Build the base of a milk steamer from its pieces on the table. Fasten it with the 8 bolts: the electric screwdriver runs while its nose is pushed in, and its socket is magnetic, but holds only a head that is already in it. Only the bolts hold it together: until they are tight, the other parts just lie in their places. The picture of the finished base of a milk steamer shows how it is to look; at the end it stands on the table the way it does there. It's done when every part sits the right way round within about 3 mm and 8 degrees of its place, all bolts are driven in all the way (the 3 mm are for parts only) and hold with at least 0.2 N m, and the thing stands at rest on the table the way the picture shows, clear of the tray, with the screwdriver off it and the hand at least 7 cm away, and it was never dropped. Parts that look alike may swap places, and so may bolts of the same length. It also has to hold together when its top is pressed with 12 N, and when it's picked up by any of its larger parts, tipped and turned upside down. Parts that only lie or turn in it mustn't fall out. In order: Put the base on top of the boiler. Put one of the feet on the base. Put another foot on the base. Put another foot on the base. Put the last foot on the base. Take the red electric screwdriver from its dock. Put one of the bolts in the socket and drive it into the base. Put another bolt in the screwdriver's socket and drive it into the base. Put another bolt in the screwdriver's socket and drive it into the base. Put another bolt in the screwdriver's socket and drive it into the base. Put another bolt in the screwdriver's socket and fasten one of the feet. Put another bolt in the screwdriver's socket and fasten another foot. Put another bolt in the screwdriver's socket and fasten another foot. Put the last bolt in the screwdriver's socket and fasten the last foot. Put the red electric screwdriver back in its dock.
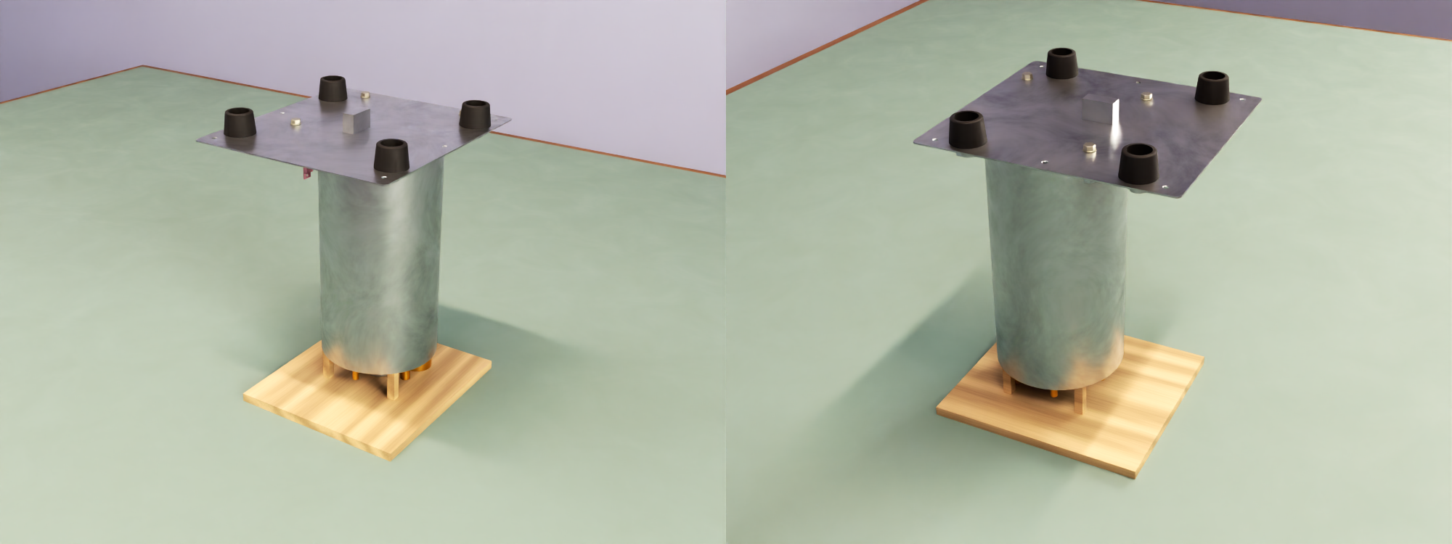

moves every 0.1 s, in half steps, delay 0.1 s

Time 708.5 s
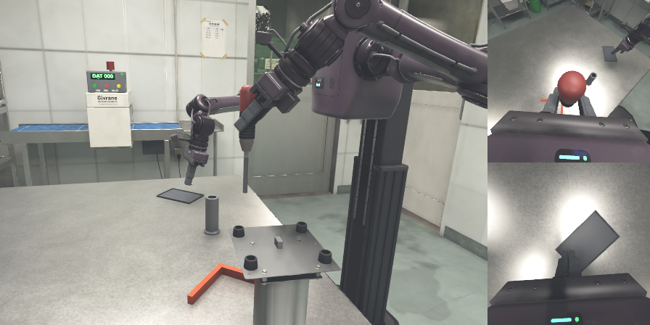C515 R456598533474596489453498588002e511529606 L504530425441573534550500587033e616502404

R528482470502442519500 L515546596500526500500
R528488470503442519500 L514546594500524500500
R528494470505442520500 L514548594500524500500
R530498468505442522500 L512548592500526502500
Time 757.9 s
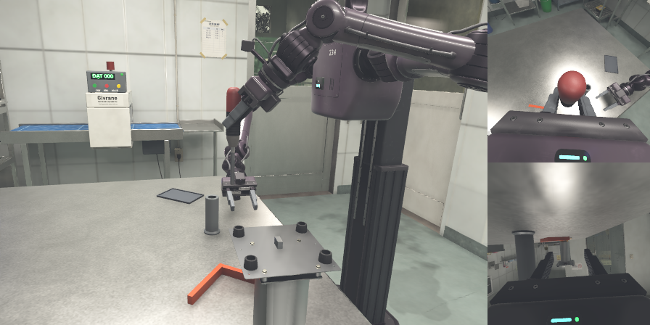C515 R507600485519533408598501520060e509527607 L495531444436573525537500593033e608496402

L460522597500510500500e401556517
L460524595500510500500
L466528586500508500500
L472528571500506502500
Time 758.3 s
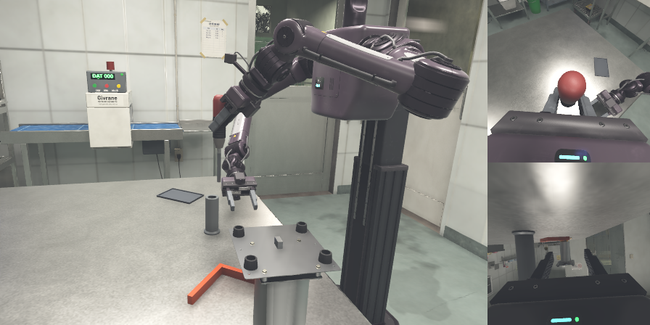C515 R507600485519533408598501520060e509527607 L485537465438573530543499590033e587508405

L484536548
L496542524500502500500
L502542507
L502540499
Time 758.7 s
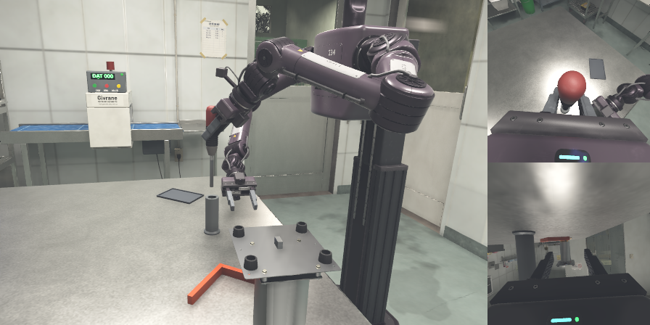C515 R506600485519533407598501520060e509527607 L480546476439573532546500589033e579514409

L503542497
L504544499
L504548501
L504550501
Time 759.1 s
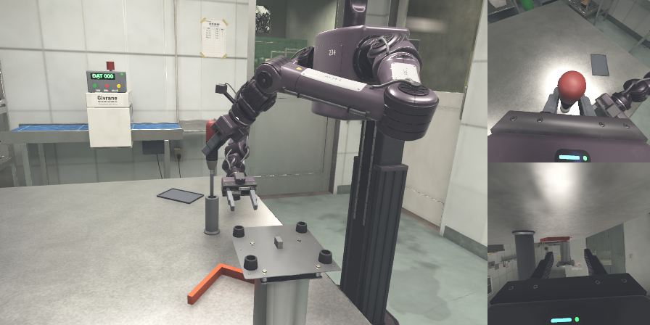C515 R507600485519533408598501520060e509527607 L481556475439573532546500589033e582517410

L503552503
L503550503
L501540502
L502530500
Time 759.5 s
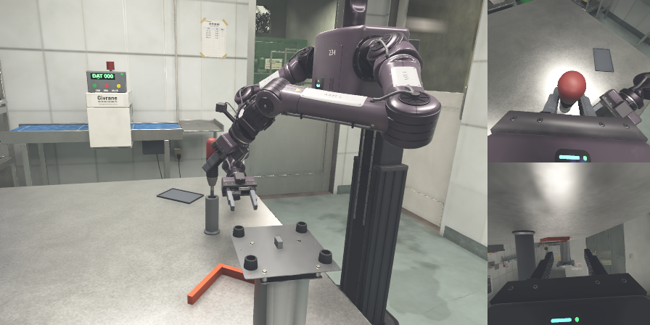C515 R507600485519533408598501520060e509527607 L481568475439573532546500589033e585521411

L502518500
L504508501
L503500503
hold
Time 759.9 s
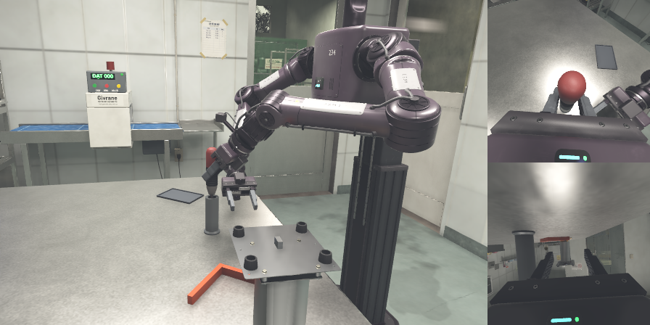C515 R507600485519533408598501520060e509527607 L481573475439573532546500589033e586523411

hold
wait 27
L502498500
L502502499
L502504499
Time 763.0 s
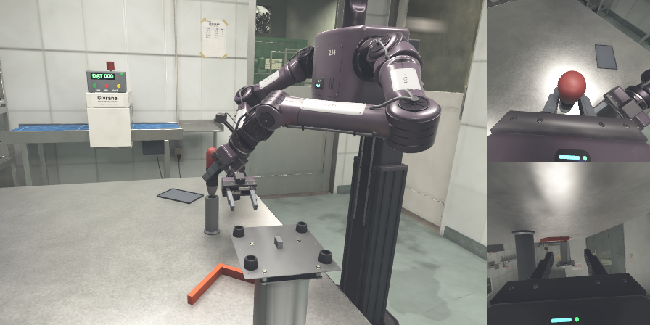C515 R507600485519533408598501520060e509527607 L481573475439573532546500589033e586523411

L502504499
L502504500
L501504502
L503506503
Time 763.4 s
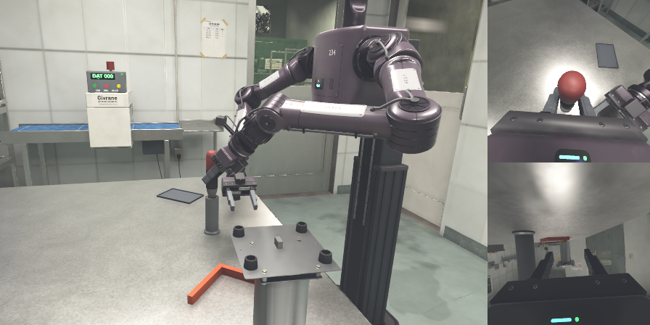C515 R507600485519533408598501520060e509527607 L481575475439573532546500589033e587523412

L504506501
L504506501
L502504500
L501502502
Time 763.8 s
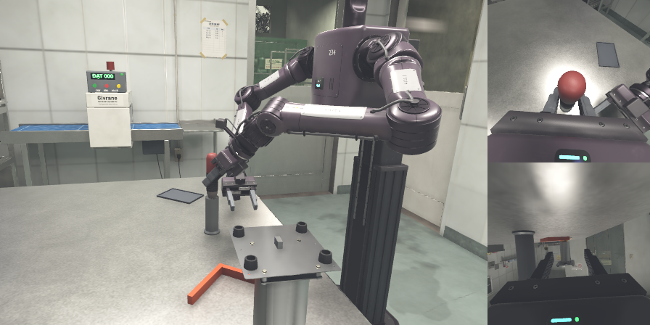C515 R507600485519533408598501520060e509527607 L481577475439573532546500589033e587524412

hold
L502500500
hold
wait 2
Le504526516
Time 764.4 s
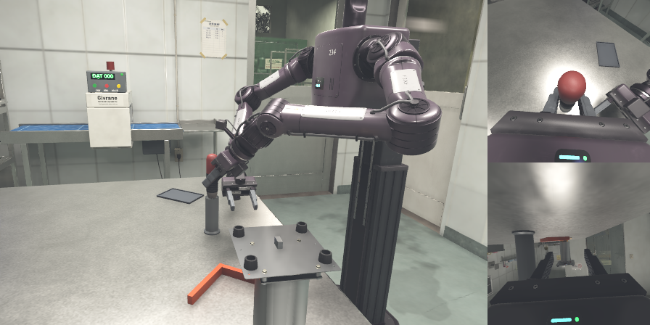C515 R507600485519533408598501520060e509527607 L481577475439573532546500589033e587524412

hold
hold
hold
hold
hold
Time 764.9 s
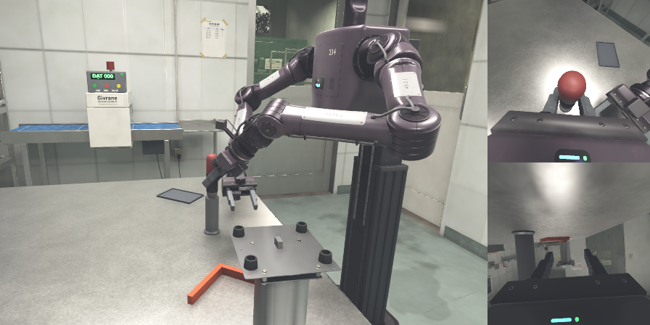C515 R507600485519533407598501520060e509527607 L481577475439573532546499589033e588527414

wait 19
L502500500498500500522
hold
hold
hold
hold
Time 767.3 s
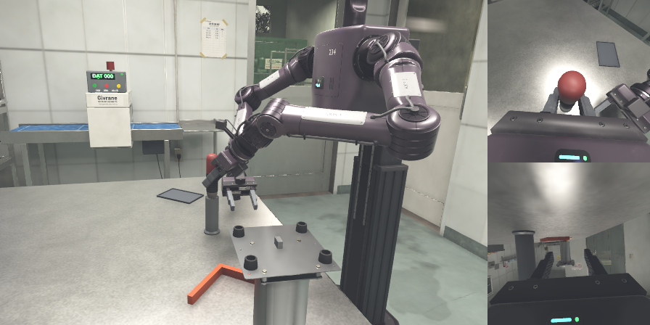C515 R507600485519533407598501520060e509527607 L481577475439573532546500589033e588527414

hold
hold
L508496500
L517496496
